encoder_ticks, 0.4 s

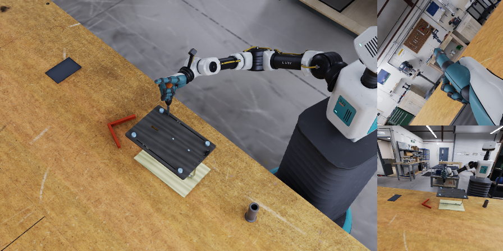R joints 26 55 98 93 -26 59, 620 -388 360, 52 85 6, 85 -53 3, 0, tips 64 96 80, 22 31 65, 5 29 64, -11 30 67, -28 38 71. Torso joints 287. Base. Camera 1193 520 1703, -35 -47 -81, -84 54 5
2341,2677,3157,3110,1754,2714,0,64,96,80,22,31,65,5,29,64,-11,30,67,-28,38,71,287,0,0,2048

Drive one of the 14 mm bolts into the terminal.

2336,2676,3155,3122,1758,2705,0,64,96,80,22,35,62,5,33,58,-11,32,61,-28,39,70,287,0,0,2048
